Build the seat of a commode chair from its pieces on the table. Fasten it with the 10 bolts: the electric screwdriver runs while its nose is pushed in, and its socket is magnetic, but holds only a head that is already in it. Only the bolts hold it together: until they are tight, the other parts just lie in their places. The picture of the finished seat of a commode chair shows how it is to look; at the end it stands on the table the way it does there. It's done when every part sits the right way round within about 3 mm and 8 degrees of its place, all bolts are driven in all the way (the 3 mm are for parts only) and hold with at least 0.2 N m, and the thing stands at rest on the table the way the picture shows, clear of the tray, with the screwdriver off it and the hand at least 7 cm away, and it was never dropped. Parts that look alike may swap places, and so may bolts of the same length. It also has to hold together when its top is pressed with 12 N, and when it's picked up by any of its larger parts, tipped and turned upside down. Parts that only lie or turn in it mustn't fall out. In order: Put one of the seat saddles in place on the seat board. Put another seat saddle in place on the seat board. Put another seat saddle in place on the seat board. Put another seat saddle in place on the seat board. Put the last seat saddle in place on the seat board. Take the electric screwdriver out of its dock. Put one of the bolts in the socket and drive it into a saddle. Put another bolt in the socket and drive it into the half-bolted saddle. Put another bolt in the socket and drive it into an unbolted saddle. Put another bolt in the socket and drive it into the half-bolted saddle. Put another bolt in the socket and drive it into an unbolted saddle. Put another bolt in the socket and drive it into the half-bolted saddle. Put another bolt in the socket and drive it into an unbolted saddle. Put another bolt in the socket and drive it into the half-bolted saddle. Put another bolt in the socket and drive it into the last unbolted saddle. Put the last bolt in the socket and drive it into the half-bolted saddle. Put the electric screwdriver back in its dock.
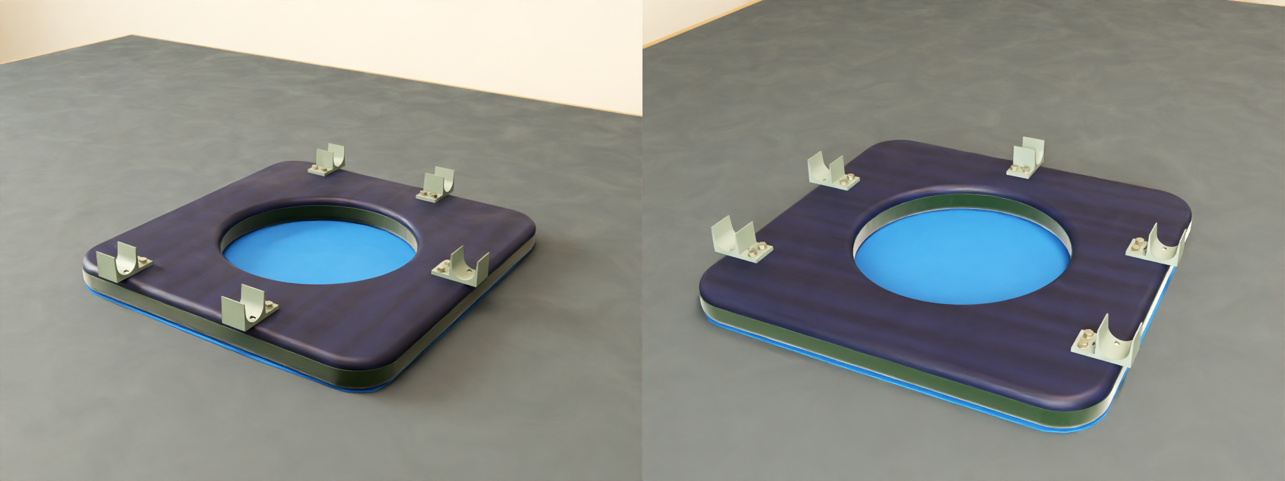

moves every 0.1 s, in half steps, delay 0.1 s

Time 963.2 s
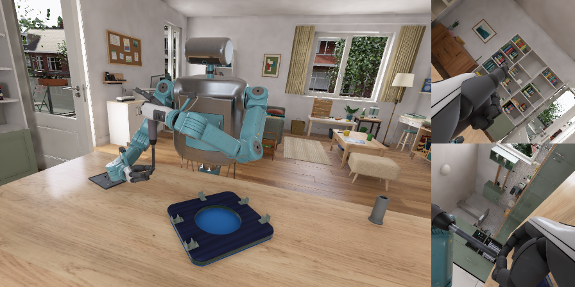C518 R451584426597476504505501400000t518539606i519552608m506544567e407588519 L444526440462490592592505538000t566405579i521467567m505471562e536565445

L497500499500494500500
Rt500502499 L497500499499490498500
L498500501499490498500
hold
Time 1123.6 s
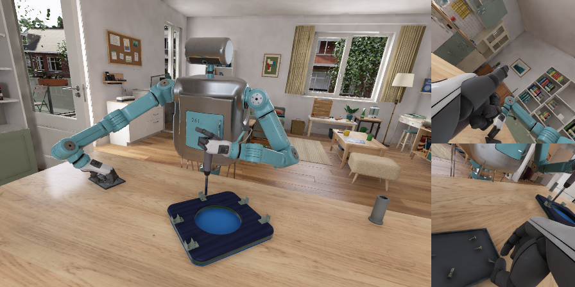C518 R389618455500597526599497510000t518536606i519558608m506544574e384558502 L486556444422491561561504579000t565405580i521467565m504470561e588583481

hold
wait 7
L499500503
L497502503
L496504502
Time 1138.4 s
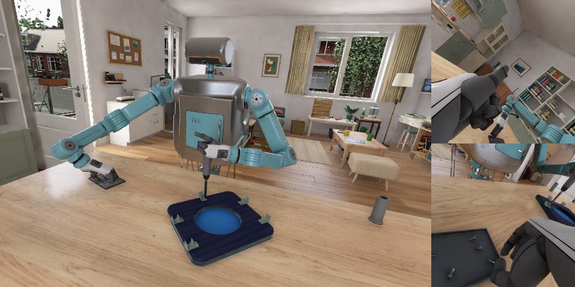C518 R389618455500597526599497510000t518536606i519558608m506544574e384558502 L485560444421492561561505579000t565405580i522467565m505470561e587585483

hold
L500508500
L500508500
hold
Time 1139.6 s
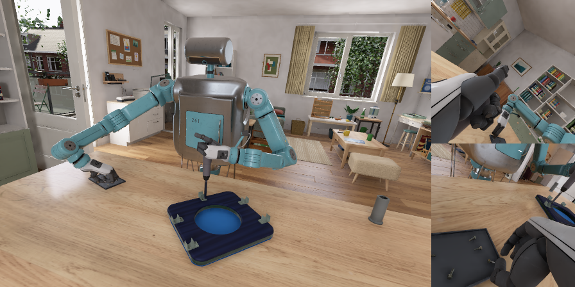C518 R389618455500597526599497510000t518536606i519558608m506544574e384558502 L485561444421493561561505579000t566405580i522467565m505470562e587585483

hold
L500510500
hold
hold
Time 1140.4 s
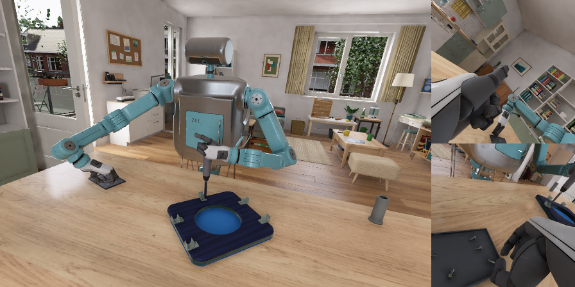C518 R389618455500597526599497510000t518536606i519558608m506544574e384558502 L485561444421493561561505579000t566405580i522467565m505470561e587585483

hold
hold
hold
hold
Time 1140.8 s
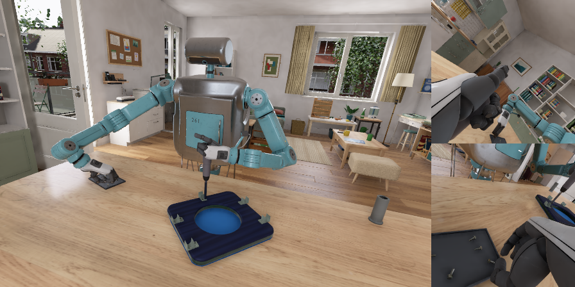C518 R389618455500597526599497510000t518536606i519558608m506544574e384558502 L485562444421493561561505579000t566405580i522467565m505470561e587585483

L502510499
hold
hold
L499510498
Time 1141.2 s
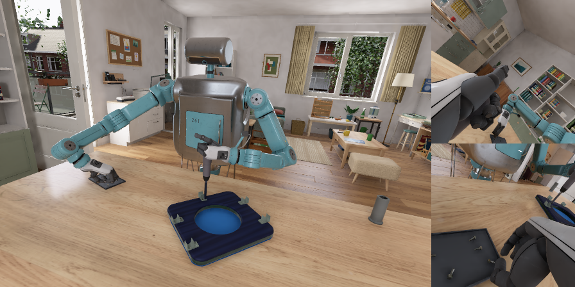C518 R389618455500597526599497510000t518536606i519558608m506544574e384558502 L485562444421493561561505579000t566405580i522466567m505470563e587585484

hold
L500510500
hold
hold
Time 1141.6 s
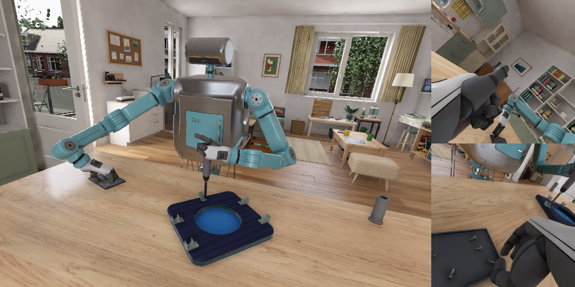C518 R389618455500597526599497510000t518536606i519558608m506544574e384558502 L485562444421493561561505579000t566405580i522467566m505470562e587585483

hold
hold
Le461528530
hold
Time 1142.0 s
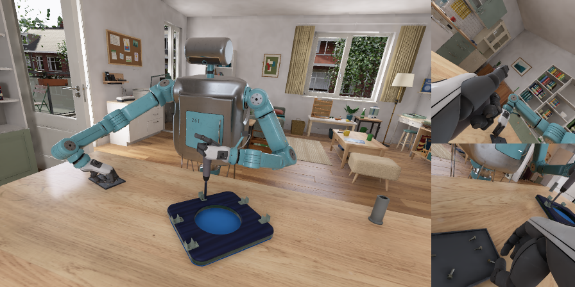C518 R390618455500597526599497510000t518536606i519558608m506544574e384558502 L485562444421493561561505579000t566405580i522467566m505470562e584587485

hold
hold
hold
hold
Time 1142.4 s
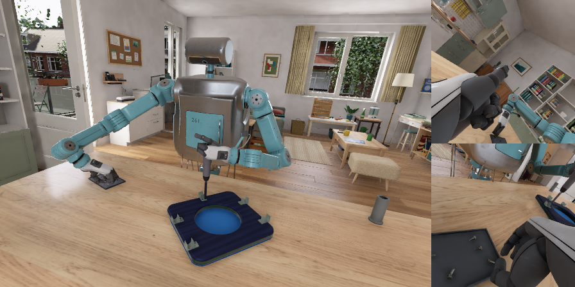C518 R390618455500597526599497510000t518536606i519558608m506544574e384558502 L485562444421493561561505579000t566405580i522467566m505470562e582588486

hold
hold
hold
hold
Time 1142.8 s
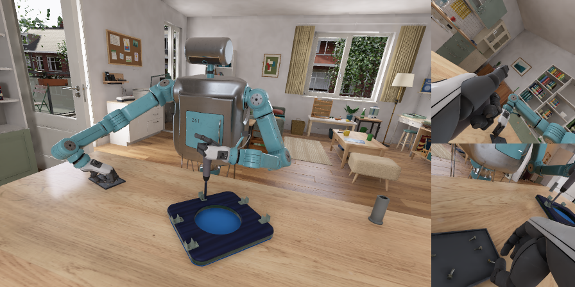C518 R389618455500597526599497510000t518536606i519558608m506544574e384558502 L485562444421493561561505579000t566405580i522467566m505470562e582588486

hold
hold
hold
hold
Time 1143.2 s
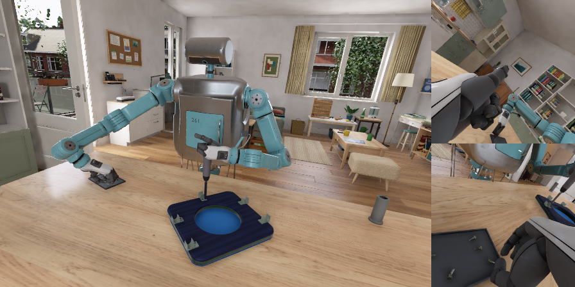C518 R389618455500597526599497510000t518536606i519558608m506544574e384558502 L485562444421493561561505579000t566405580i522467566m505470562e582588486

hold
hold
hold
hold
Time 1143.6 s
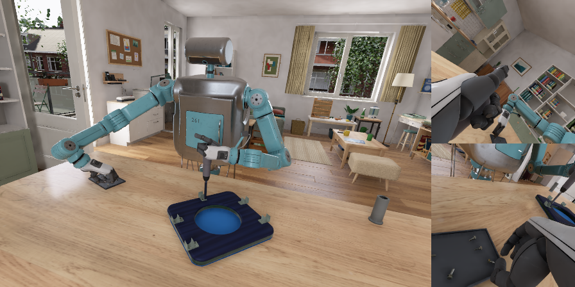C518 R389618455500597526599497510000t518536606i519558608m506544574e384558502 L485562444421493561561505579000t566405580i522467566m505470562e582588486

hold
hold
hold
hold
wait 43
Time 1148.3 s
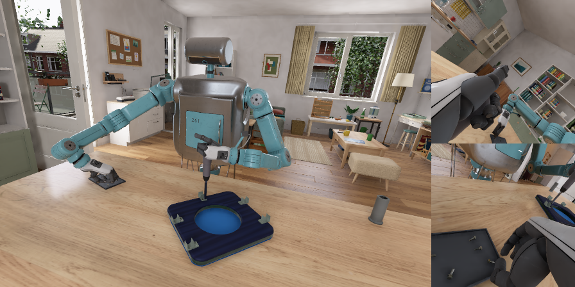C518 R389618455500597526599497510000t518536606i519558608m506544574e384558502 L485562444421493561561505579000t566405580i522467566m505470562e582588486

hold
R500502500
R499508503 L499506498
R498514505500498500500 L499500498
R499518507 L499490498
R499520507502498499500 L502480499
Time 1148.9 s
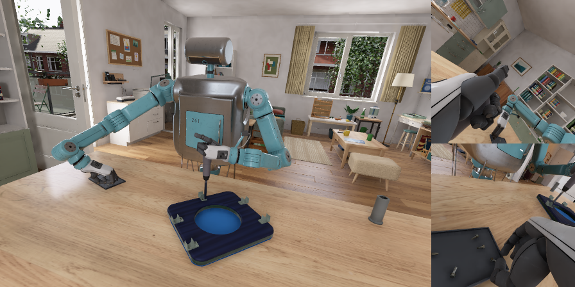C518 R389621457500597526599497511000t518536606i519558608m506544574e384559502 L485560444421493561561504579000t566405580i522467566m505470562e582588486

R500516504 L500468500
R500512500 L500460500501500502500
R500508500 L498468501
R500506500 L500480500
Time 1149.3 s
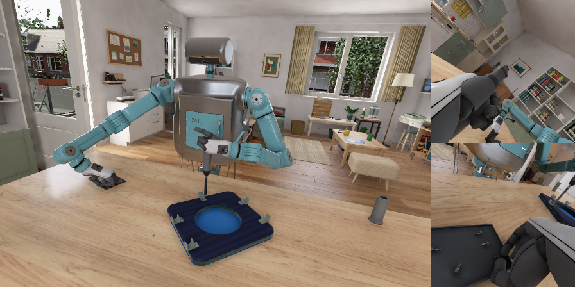C518 R389623457500596527599497511000t518536606i519558608m506544574e385559501 L485553444422491561561504579000t565405580i521467566m504470562e583586483

L500490500
Rt499500500
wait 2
Ri499500501
hold
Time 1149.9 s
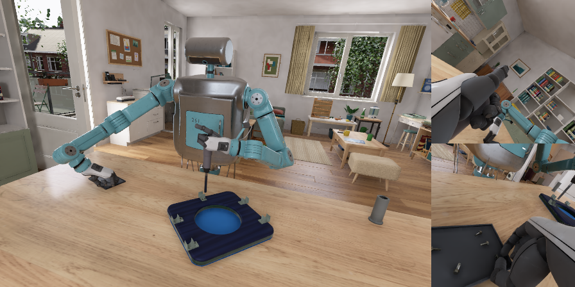C518 R389623457500596527599497511000t518536606i518558608m506544574e385560501 L485553444422491561561504579000t565405580i521467566m504470562e583586483

Rt499499501
hold
Rt499499501i499501501
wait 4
R498506501t498499501i499502501
R496506500
R493508499
R491508500
R491508500
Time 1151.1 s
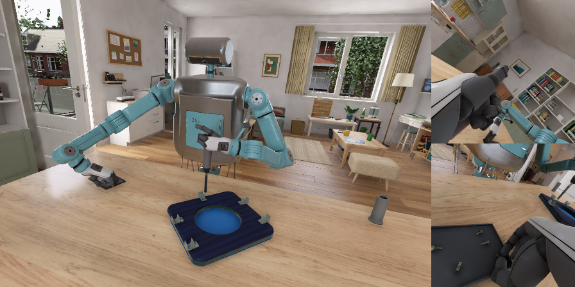C518 R388623457500596527599497511000t518538605i518559608m506544574e385559500 L485553444422491561561504579000t565405580i521467566m504470562e583586483

R491508500t499496502
R494508501
Rt499494503i500500501
hold
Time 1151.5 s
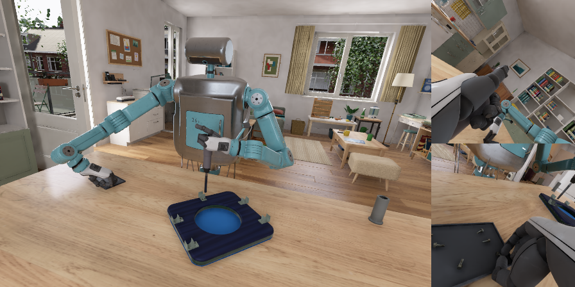C518 R388623457500596526599497511000t518538605i518559609m506544574e386559500 L485553444422491561561504579000t565405580i521467566m504470562e583586483

Rt498493503
Rt498493504i499499500
Rt498493504
Ri500499500
Rt498492504
hold
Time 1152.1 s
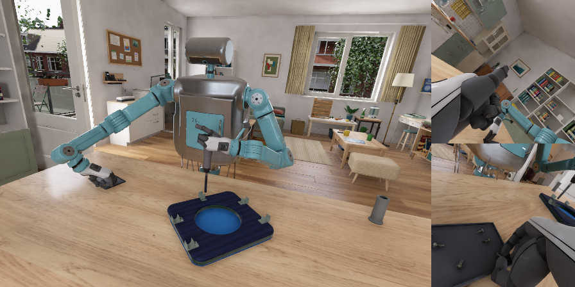C518 R388623457500596526599497511000t518538605i518558608m506544574e386559500 L485553444422491561561504579000t565405580i521467566m504470562e583586483

Rt498492503i500500499
hold
Rt499495502
Rt500498501i501498499m500500498
R499508503t500499501i500498499m500500497
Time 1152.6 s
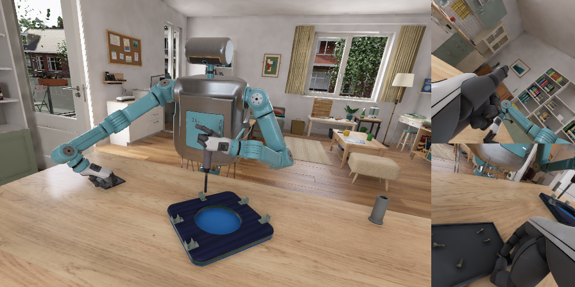C518 R387623456500596526599497511000t518537604i519558607m506544574e386559500 L485553444422491561561504579000t565405580i521467566m504470562e583586483

R501502502m500500497
R505502502m500500497
R508504503m500500497
R508510503t499500502i499502501m500499503
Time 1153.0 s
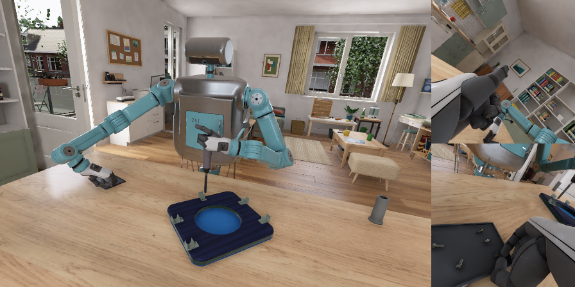C518 R388623457500596527599497511000t518536604i519556607m507544570e385559501 L485553444422491561561504579000t565405580i521467566m504470562e583586483

R505510502i500502501
Rt499500502
Rt498499503i499503502m500501502
Ri499503502
Ri499503502
hold
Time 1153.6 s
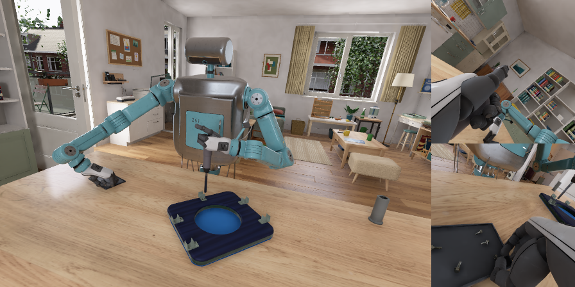C518 R389623457500596526599497511000t518537606i518558608m507544574e385559501 L485553444422491561561504579000t565405580i521467566m504470562e583586483

Ri499503502
Rt497498503
hold
Rt497497502i499503502
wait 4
Rt496497502
R503510501i499503502
R501506502
R501504502
R503502501t497497501
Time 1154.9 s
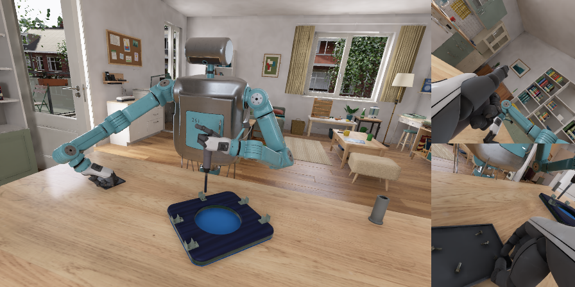C518 R389623457500596527599497511000t517536607i518559609m507544574e385560501 L485553444422491561561504579000t565405580i521467566m504470562e583586483

R502500499i499503500
R502498499t498497501i500502500
R501494497
R502488495
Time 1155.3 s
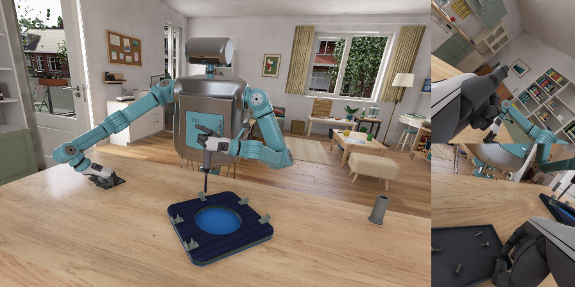C518 R389622457500596527599497511003t515534608i518560609m507544574e385559502 L485553444422491561561504579000t565405580i521467566m504470562e583586483

R501482493t501500500i500499500
R501482493t502502499i500498499
R500486496i500498499
R500492496
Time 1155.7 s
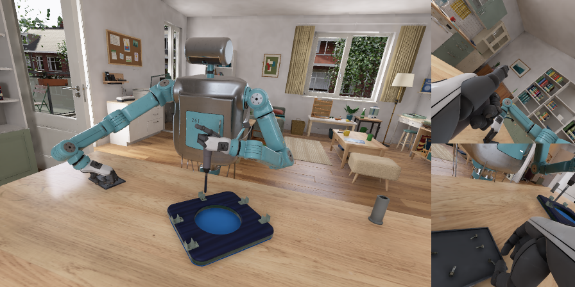C518 R389618455500596527599497511001t517535607i518559608m507544574e384558501 L485553444422491561561504579000t565405580i521467566m504470562e583586483

Rt501501499
hold
R501500502
hold
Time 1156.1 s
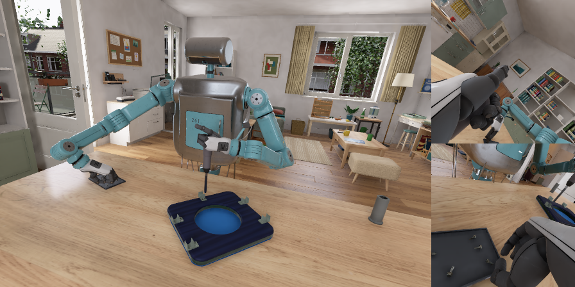C518 R389618455500596527599497511001t517536606i518559608m507544574e384558501 L485553444422491561561504579000t565405580i521467566m504470562e583586483

hold
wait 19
R496504502500508500500
R493510505500518500500
R493514510500526500500
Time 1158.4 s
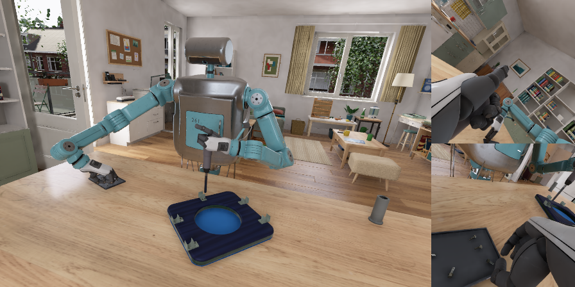C518 R389619456502596527600497505001t517536606i518559608m507544574e384559502 L485553444422491561561504579000t565405580i521467566m504470562e583586483

R491518510498530501500
R494518507498522501500
R497516503
R501512502499502498500
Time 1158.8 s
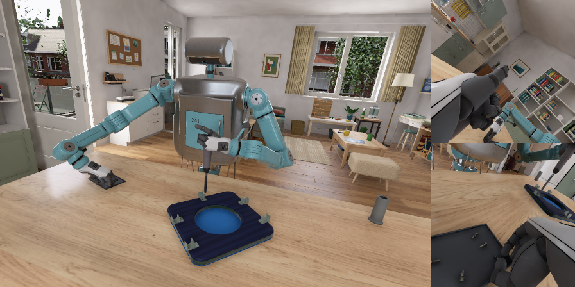C518 R388623457505596526599497490000t518536606i518559608m507544574e382561508 L485553444422491561561504579000t565405580i521467566m504470562e583586483

R502508499
R500502500
hold
hold
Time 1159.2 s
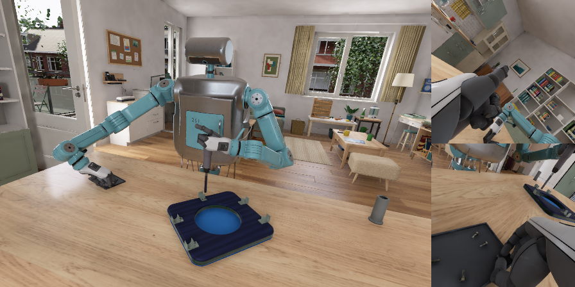C518 R388623457506597525599497490000t518536606i518558608m507544574e382561508 L485553444422491561561504579000t565405580i521467566m504470562e583586483

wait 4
Ri500500501
Rt499499501
hold
R500506500t499499501
Rt499499501
hold
hold
R498508501
R495508502
R492508501
R490508502
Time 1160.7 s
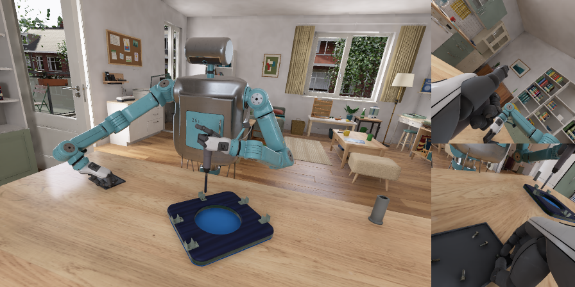C518 R388623457506597525599496490000t518537606i518558608m507544574e382561507 L485553444422491561561504579000t565405580i521467566m504470562e583586483

R492508501t498496502
Rt498495503
hold
R496508502t498494504
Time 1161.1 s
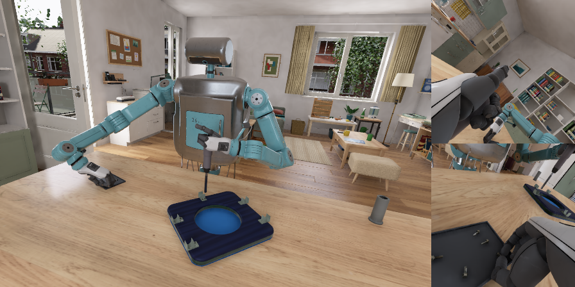C518 R387623457506597525599497490000t518538605i518558608m507544574e382561507 L485553444422491561561504579000t565405580i521467566m504470562e583586483

Rt497493504
Ri499500500
Rt497492503i499500499
hold
Rt497492504
Rt497492504i500499500
Ri500500501
Rt497492504
Rt496491505
Ri500500499
hold
R497510503t496490504
R499512503
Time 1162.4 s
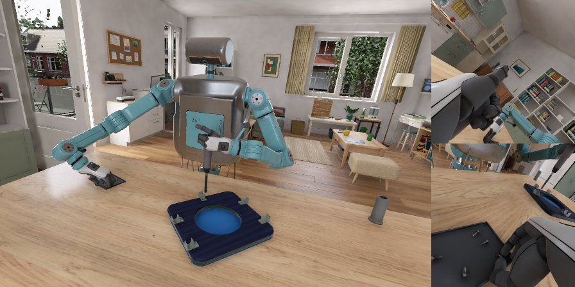C518 R387623457505597525599497490000t518536606i518558608m507544574e382561507 L485553444422491561561504579000t565405580i521467566m504470562e583586483

R503512501t497493502
R504514500t497494501
hold
Rt497496501
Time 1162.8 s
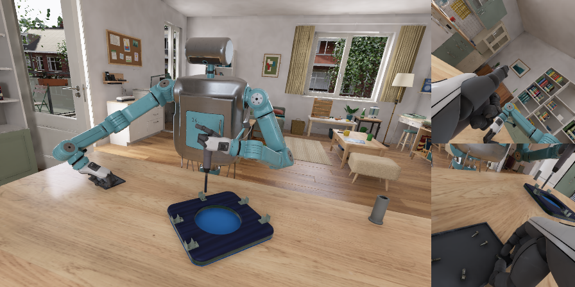C518 R388623457505597525599497490003t518532604i518558607m507544574e382561507 L485553444422491561561504579000t565405580i521467566m504470562e583586483

R501508502t497497501
Rt497494503i500500501
Rt497497501
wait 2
Rt497497502
hold
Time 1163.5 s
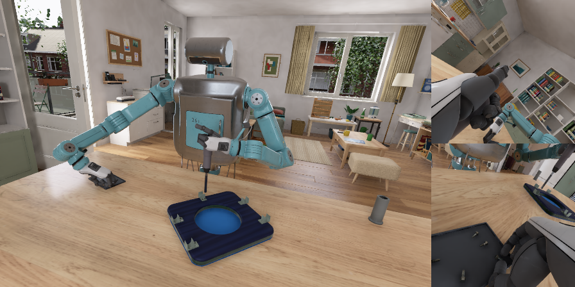C518 R388623457505597525599497490004t517531604i518558608m507544574e382561508 L485553444422491561561504579000t565405580i521467566m504470562e583586483

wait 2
R500508500
hold
Ri499501501
R500506500
R500502500t498496502
R500500500
R500496500
Rt499497501
R499500503i500500499
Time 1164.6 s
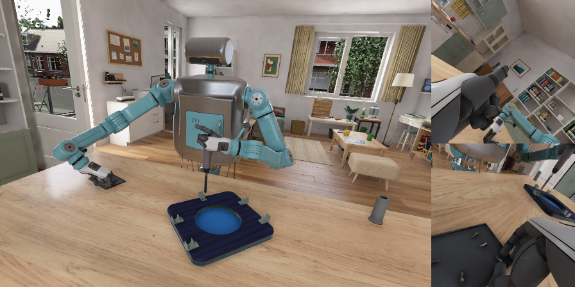C518 R388622457506597525599497490007t516529605i518559609m507544574e382561508 L485553444422491561561504579000t565405580i521467566m504470562e583586483

R500498500
R503492497t500498500
R504484494
R506482493t501503500
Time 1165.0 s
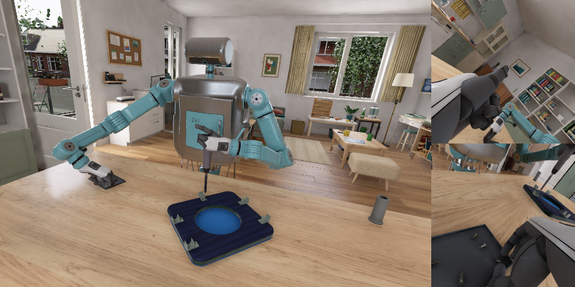C518 R388621457506597525599497490009t516527605i518558608m507544574e381561508 L485553444422491561561504579000t565405580i521467566m504470562e583586483

R504486494t501507501
R504490494t501507500
R503494497t501505500
Rt501503499
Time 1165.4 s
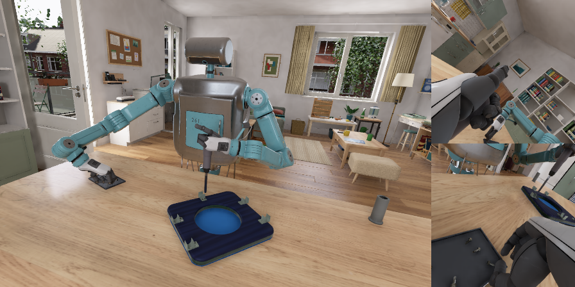C518 R389618455506597525599497490001t517535606i518558608m507544574e381560507 L485553444422491561561504579000t565405580i521467566m504470562e583586483

hold
Rt500501500
Rt500500501
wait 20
R497504503500504500500
R493510505500510500500
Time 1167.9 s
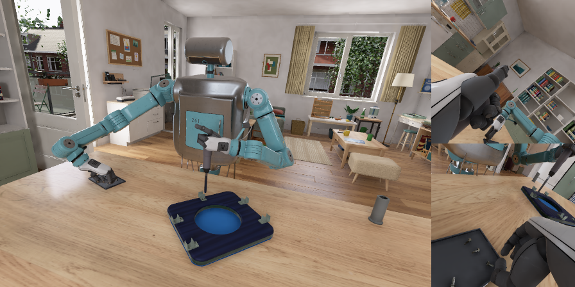C518 R389618455506597525599497490000t518536606i518558608m507544574e381560508 L485553444422491561561504579000t565405580i521467566m504470562e583586483

R491516508501514502500
R489518509501514502500
R492518508500510500500
R497514503
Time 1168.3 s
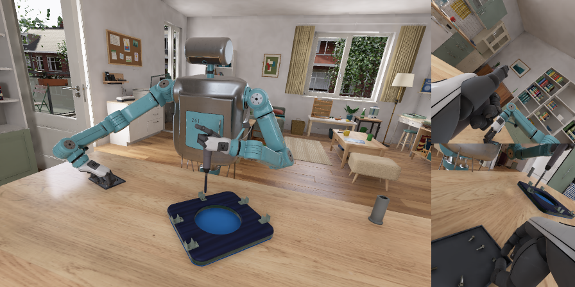C518 R387622457508596525598497480000t518536606i518558608m507544574e380562511 L485553444422491561561504579000t565405580i521467566m504470562e583586483

R500510500500502500500
R502506499
R500506500
hold
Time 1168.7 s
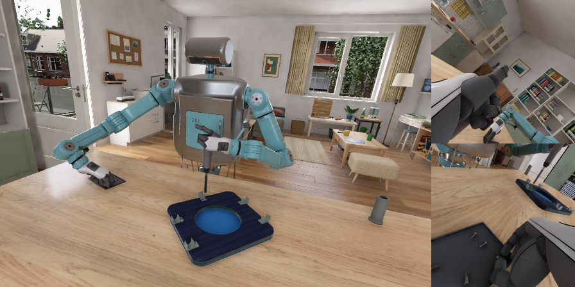C518 R387623457508597525598497479000t518536606i518558607m507544574e381562511 L485553444422491561561504579000t565405580i521467566m504470562e583586483

hold
Ri500500501
hold
Rt499499501
hold
hold
Rt498499501
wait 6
Rt497499501
hold
hold
Ri499501500
hold
R502504499
Rt499503500i500496500
Rt500504500
Ri501495500
